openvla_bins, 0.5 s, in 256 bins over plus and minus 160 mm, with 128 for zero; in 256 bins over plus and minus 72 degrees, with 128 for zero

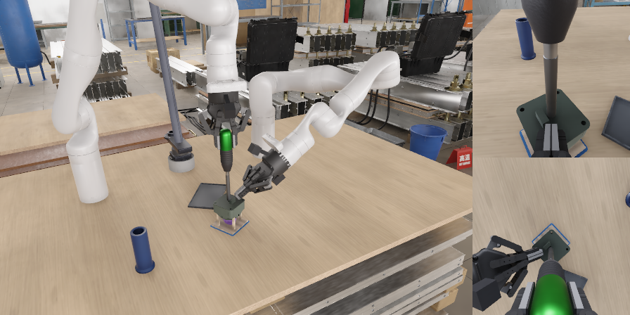R -27 -47 896, 4 91 41, -98 11 -16, 32. L 19 95 981, -75 66 -5, -39 -37 84, 0. Camera 605, -3 -90 -43

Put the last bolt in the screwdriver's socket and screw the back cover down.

128 132 129 128 128 128 1 128 128 128 128 128 128 0
